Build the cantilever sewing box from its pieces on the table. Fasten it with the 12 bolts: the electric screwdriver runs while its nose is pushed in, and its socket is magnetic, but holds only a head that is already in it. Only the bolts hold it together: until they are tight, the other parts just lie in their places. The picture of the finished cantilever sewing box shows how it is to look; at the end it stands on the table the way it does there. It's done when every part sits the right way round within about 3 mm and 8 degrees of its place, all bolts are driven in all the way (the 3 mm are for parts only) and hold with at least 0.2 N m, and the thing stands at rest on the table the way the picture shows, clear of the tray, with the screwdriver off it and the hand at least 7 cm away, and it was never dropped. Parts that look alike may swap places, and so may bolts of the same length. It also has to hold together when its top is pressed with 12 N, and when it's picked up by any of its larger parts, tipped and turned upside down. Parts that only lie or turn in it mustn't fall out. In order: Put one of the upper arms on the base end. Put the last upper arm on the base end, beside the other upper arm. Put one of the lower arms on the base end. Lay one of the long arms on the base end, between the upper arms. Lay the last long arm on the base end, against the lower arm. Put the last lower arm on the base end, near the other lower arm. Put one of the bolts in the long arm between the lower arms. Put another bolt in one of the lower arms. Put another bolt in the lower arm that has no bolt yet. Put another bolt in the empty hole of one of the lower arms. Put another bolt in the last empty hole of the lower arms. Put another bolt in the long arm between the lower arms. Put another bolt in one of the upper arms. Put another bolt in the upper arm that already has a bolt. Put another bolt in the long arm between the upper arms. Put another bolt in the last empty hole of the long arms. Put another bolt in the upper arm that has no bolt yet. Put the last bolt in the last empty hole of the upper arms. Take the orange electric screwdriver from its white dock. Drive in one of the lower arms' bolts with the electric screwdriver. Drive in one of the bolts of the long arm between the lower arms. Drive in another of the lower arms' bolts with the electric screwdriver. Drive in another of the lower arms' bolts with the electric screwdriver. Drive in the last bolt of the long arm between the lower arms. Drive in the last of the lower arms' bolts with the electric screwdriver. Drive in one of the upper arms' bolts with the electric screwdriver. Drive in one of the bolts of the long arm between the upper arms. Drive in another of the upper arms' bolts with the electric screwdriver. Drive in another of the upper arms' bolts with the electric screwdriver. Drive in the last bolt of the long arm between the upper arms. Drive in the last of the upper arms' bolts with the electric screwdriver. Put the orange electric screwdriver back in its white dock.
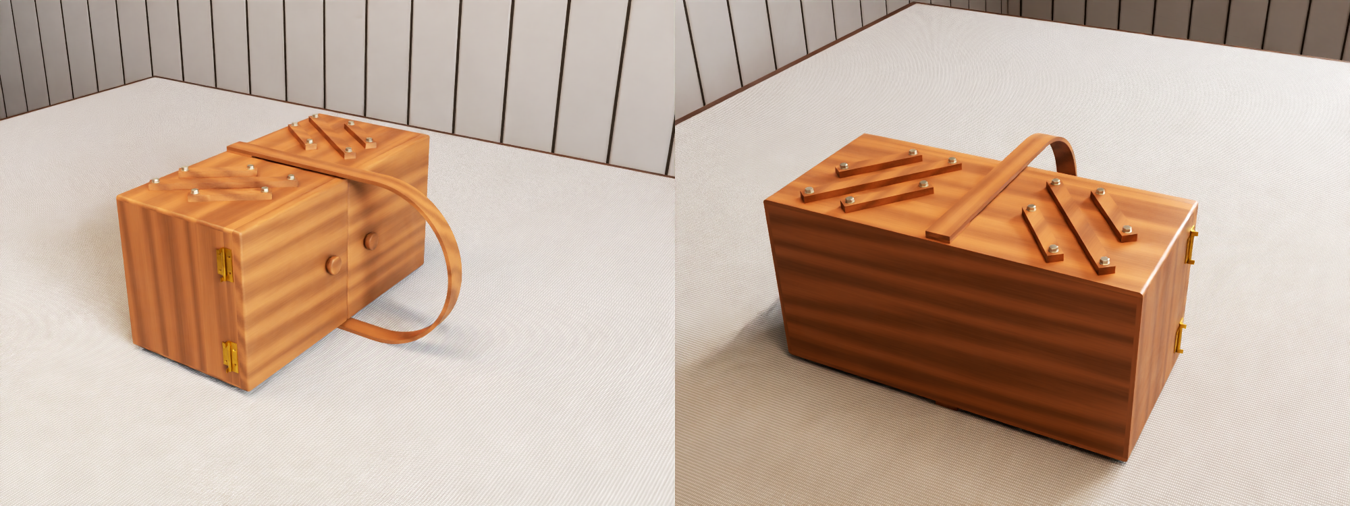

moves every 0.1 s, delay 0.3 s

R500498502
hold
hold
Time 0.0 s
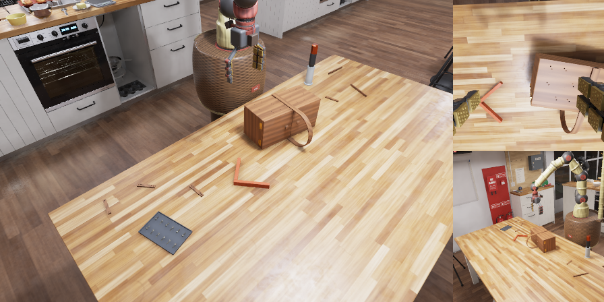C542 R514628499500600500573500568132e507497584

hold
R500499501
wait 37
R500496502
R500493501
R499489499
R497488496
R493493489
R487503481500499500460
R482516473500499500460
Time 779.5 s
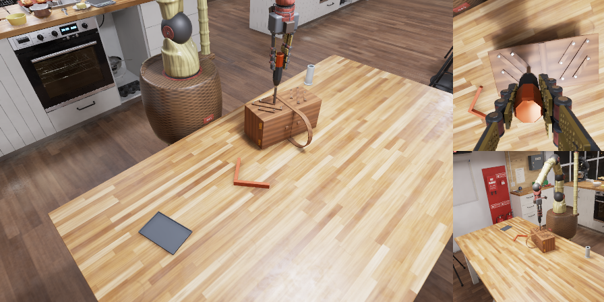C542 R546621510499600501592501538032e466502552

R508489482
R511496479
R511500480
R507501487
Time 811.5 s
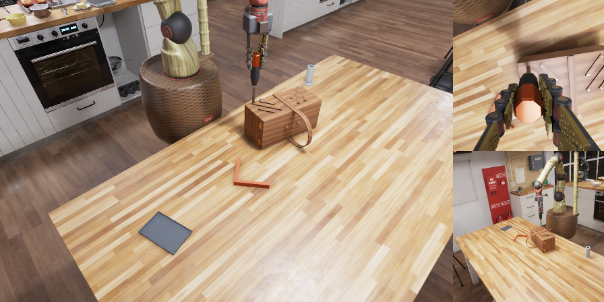C542 R524621511499600500592501538032e450499560

hold
hold
hold
R498503501
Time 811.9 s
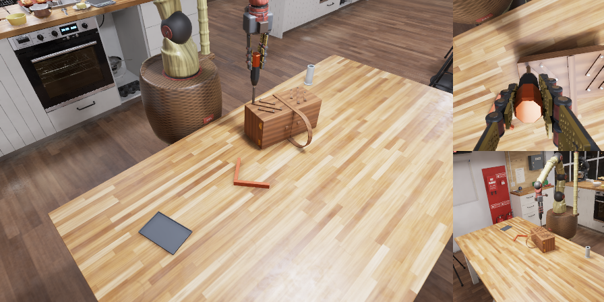C542 R524621511499600500592501538032e450499560

hold
hold
hold
hold
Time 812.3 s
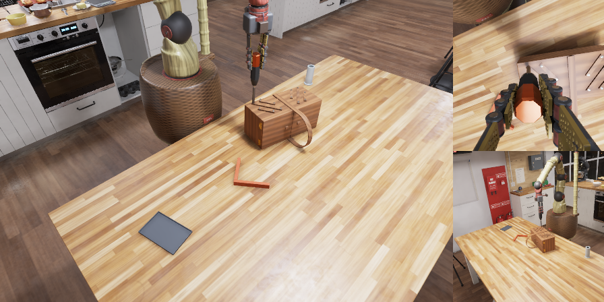C542 R524621511499600500592501538032e451499560

hold
hold
hold
R498503501
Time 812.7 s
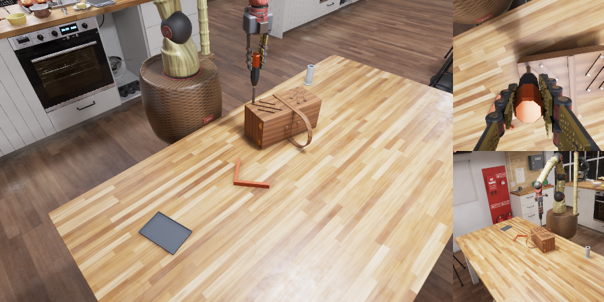C542 R524622511499600500592501538032e451500560

hold
hold
R498502500
hold
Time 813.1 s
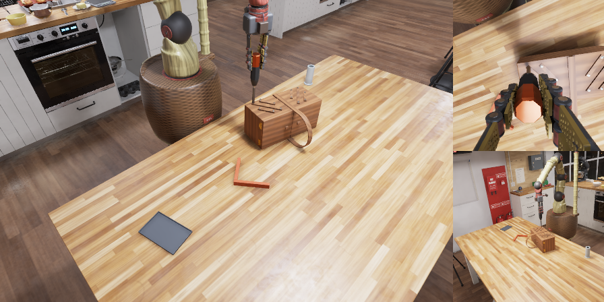C542 R524622511499600500592501539032e451500560

hold
hold
hold
hold
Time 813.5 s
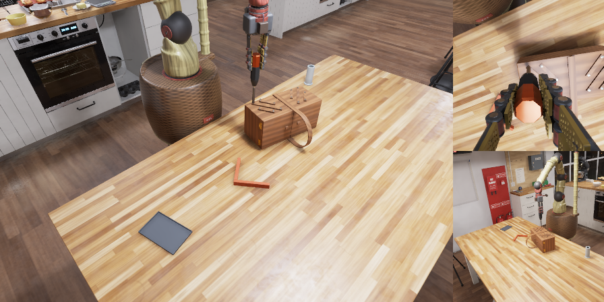C542 R524622511499600501592501538032e451500560

hold
hold
hold
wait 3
R498501501
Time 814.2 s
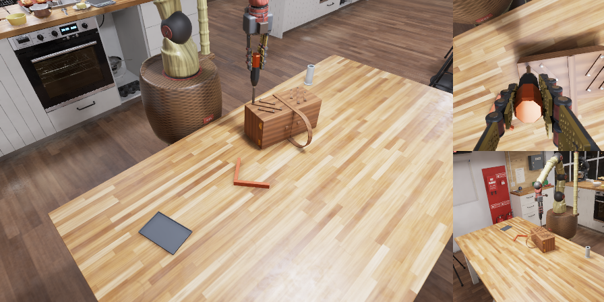C542 R524622511499600501592501538032e451500560

R497499501
R497495500
R497492501
R499489501
R502485503
R509487505
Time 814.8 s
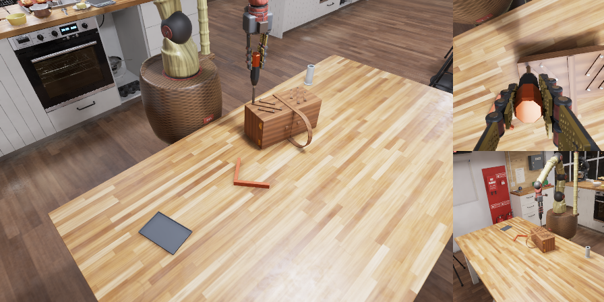C542 R524621511499600501592500538032e450499560

R515491507
R518496508
R515499507
R508501505
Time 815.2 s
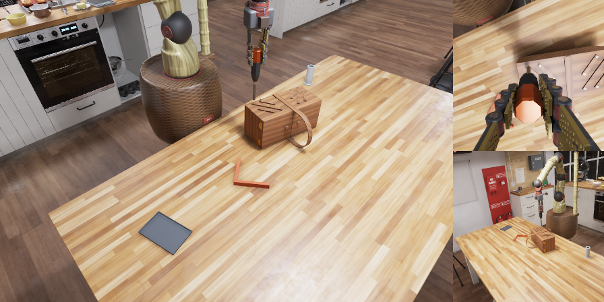C542 R526617512499600501592501538032e449499561

R501501502
R498499501
hold
hold
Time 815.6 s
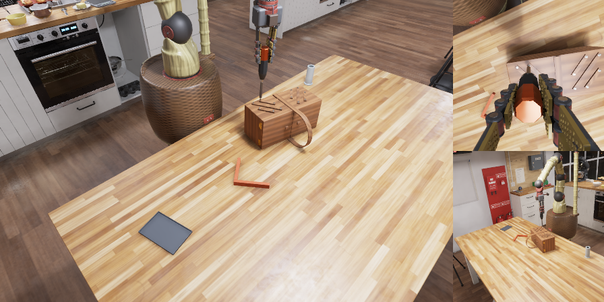C542 R532617514498600501592501538032e453499559

hold
hold
hold
hold
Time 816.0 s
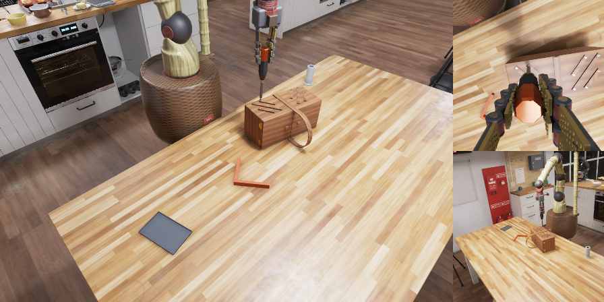C542 R532618515499600501592501538032e453499559

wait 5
R498500501
R498502501
R498503501
R499503500
R499503500
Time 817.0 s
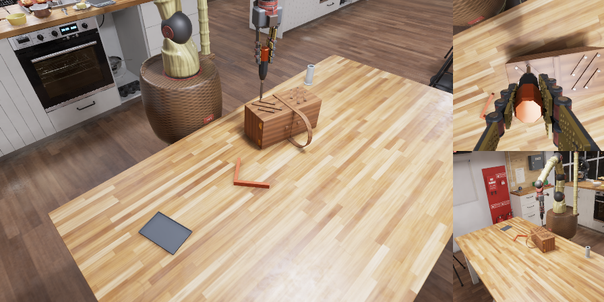C542 R532618515499600501592501538032e453499559

R499504500
hold
hold
R498501501
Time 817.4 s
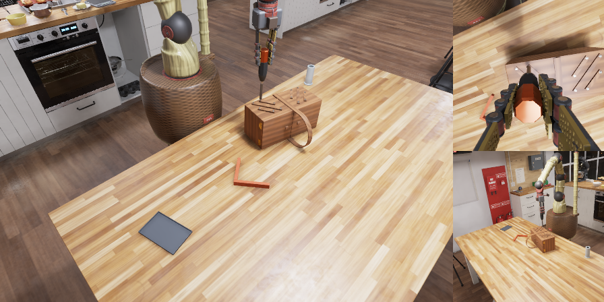C542 R532619515499600501592501538032e454500558

R498502501
hold
hold
R498502501
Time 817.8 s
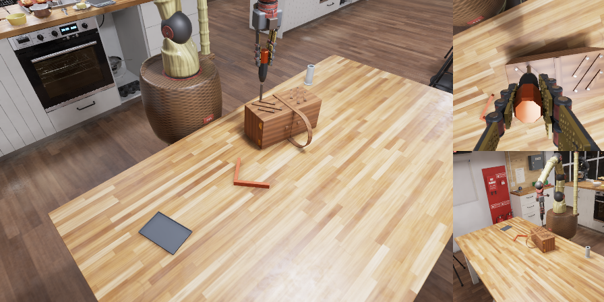C542 R532620515498600501592501538032e454500558

hold
R498502501
R498502501
hold
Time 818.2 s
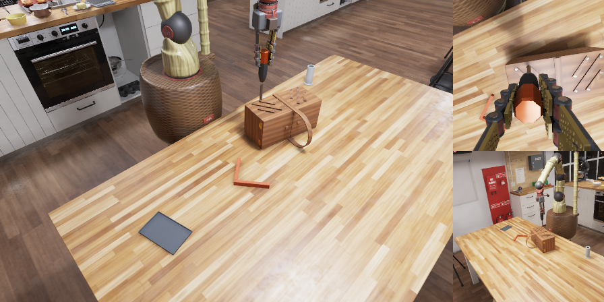C542 R532620515498600501592501538032e454500558

R498502501
hold
R498503501
hold
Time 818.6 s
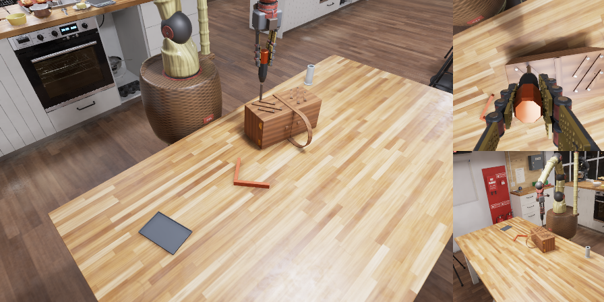C542 R532620515498600500592501538032e454500558

R498502501
hold
hold
R498503501
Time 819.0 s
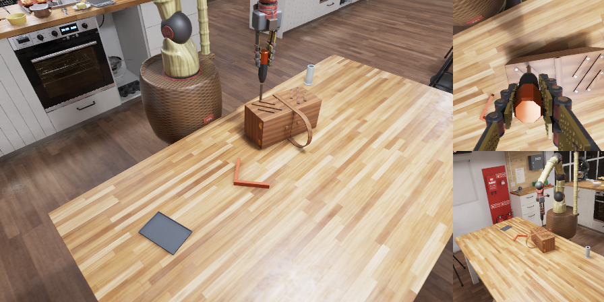C542 R532621515498600500592501538032e454500558

hold
R498502500
hold
R498502501
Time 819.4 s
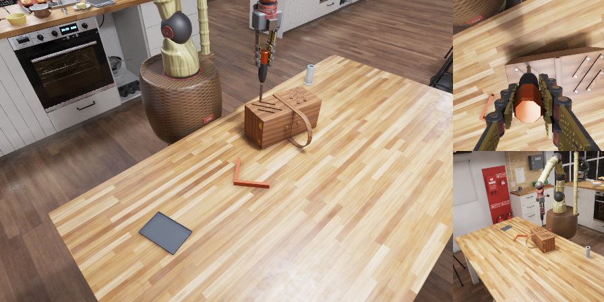C542 R532621515498600500592501538032e454500558

hold
R498503501
hold
hold
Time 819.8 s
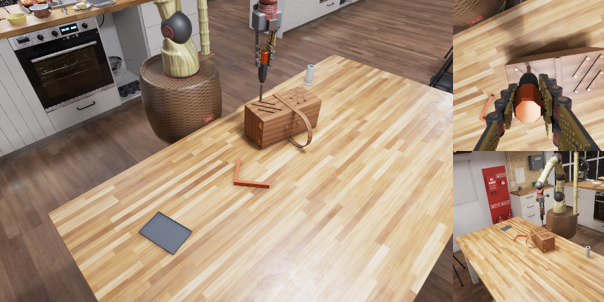C542 R532621515498600501592501538032e454500558

hold
hold
hold
hold
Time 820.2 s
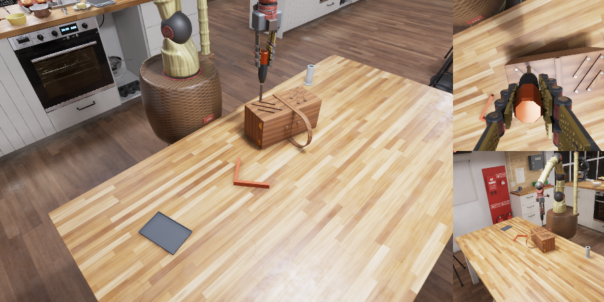C542 R532621515498600501592501538032e454500558

hold
hold
hold
R498503501
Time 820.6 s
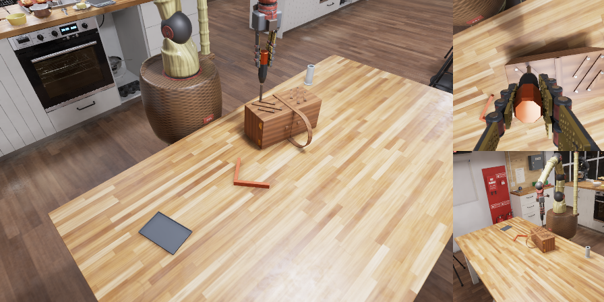C542 R532621515498600501592501538032e454500558

hold
R498502501
hold
hold
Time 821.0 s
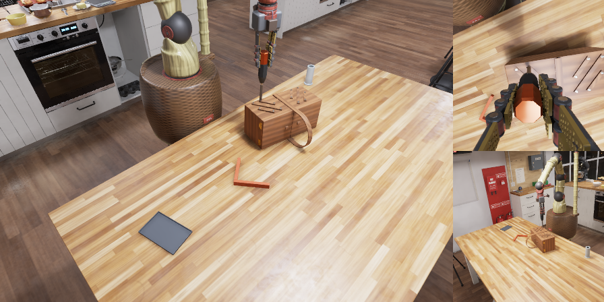C542 R532621515498600501592501538032e454500558

R498503500
hold
R499502501
hold
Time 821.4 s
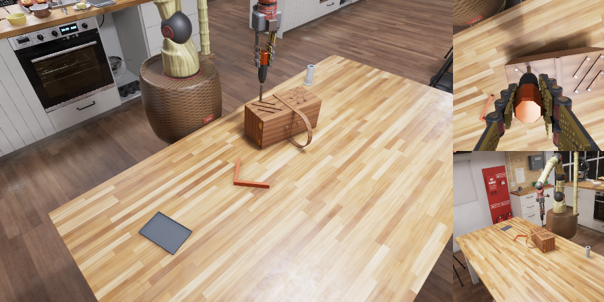C542 R532621515499600501592501538032e454500558

R498503501
hold
R498502500
hold
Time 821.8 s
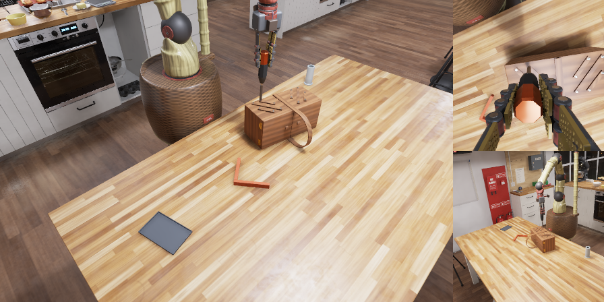C542 R532621515498600500592502538032e455500558

R499502501
hold
hold
hold
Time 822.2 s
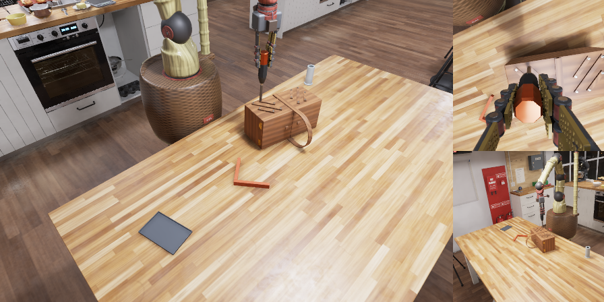C542 R532622515498600501592501538032e455500558

hold
hold
hold
hold
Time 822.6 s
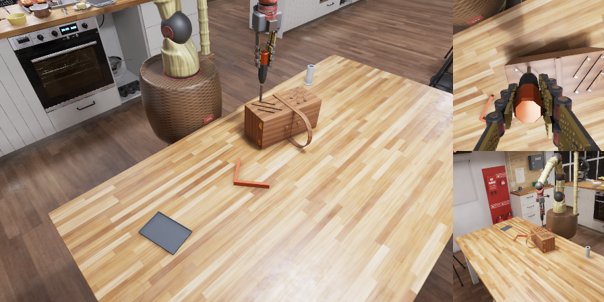C542 R532622515498600501592502538032e455500558

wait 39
R498501501
R498499500
R498497500
R499494501
R500490503
R503485506
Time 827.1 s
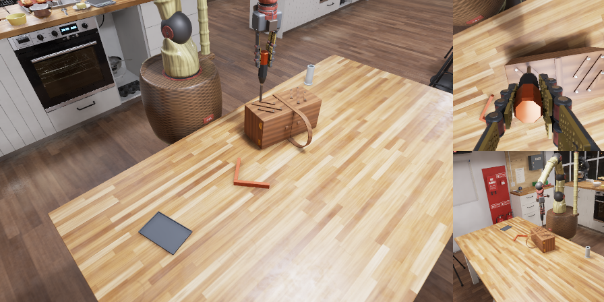C542 R532621515498600501592501538032e455500558

R508482514
R513485523
R522491534
R529497542
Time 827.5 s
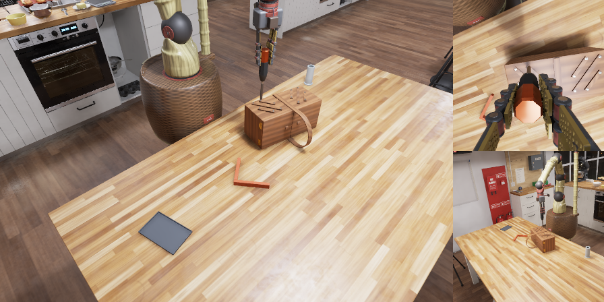C542 R533619516498600501592501538032e453499559

R533502546
R534505546
R533505544
R532504543
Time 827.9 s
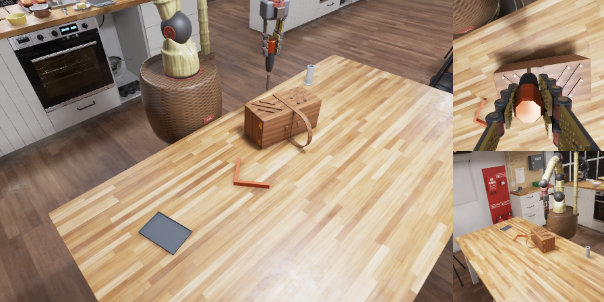C542 R541615528498600500592502538032e455499560

R532503544
R532503546
R533504547
R534504548
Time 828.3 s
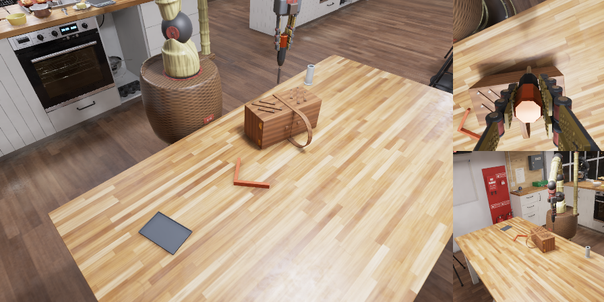C542 R555618546498600500592502538032e465501560

R534505548500500500500
R533505547
R533506547
R532505548
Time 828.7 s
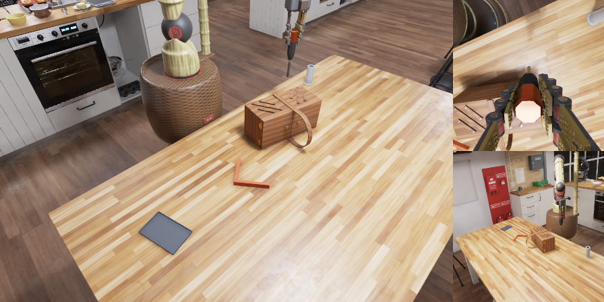C542 R569620565498600500592502538032e477503564

R531504547
R532502547
R534501547
R535501547
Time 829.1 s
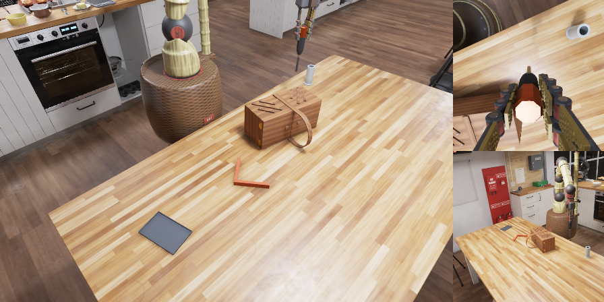C542 R585624587497600499592503538032e494510572

R534504545
R530505542
R524506533
R517505523
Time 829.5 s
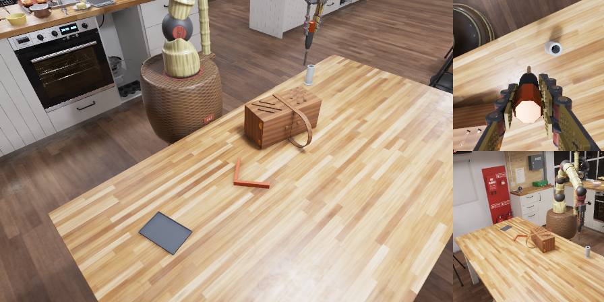C542 R597625604497600499592503538032e504516579

R509503512
R503502504
hold
hold
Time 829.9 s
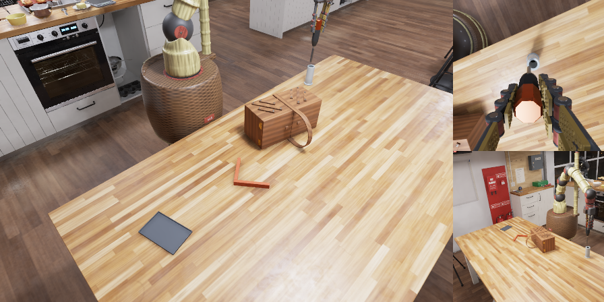C542 R608629619498600499592503538032e515525587

hold
hold
hold
hold
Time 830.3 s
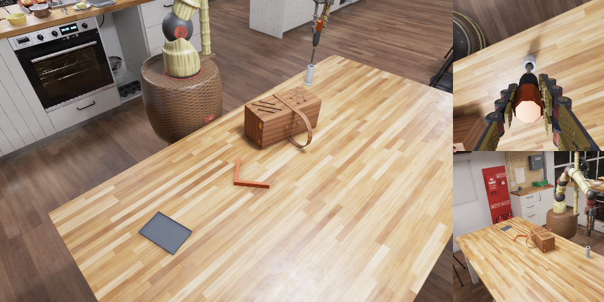C542 R609629619498600500592502538032e516525587

R498497500
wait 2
R499500500
R500505499
R500511498
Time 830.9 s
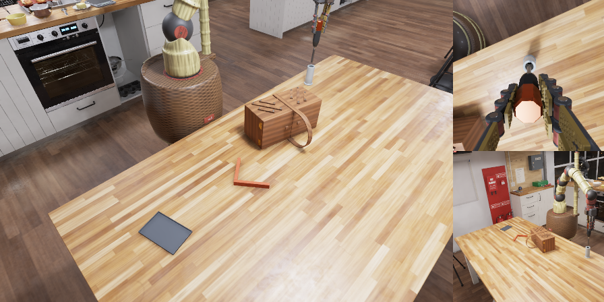C542 R609630619498600500592502538032e516526587

R499516499
R498521500
R497524502
R497527501
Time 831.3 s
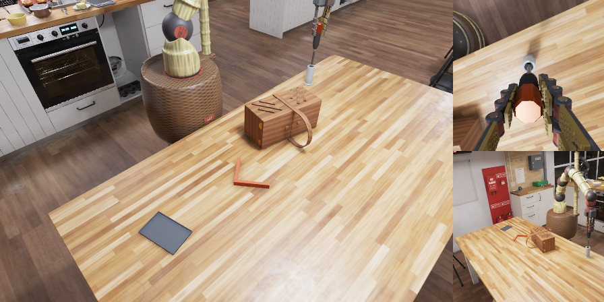C542 R609633619498600500592502538032e517527587

R497529500
R498529500
R499524500
R499517500
